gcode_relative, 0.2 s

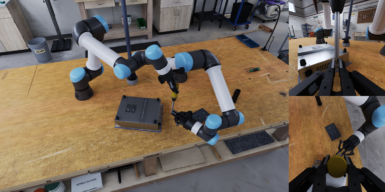R 516 172 315, 10 47 -88, 98 -20 1, 36. L 537 184 107, -85 -52 1, -52 85 0, 8. Camera 1235 -184 999, -71 17 -69, 25 97 -2

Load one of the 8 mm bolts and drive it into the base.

T1 G91 G1 X-0.7 Y-4.5 Z7.8 A0.0 B0.0 C0.0 S26.2
T2 G91 G1 X6.7 Y5.7 Z-1.8 A0.7 B-0.8 C-0.5 S9.0
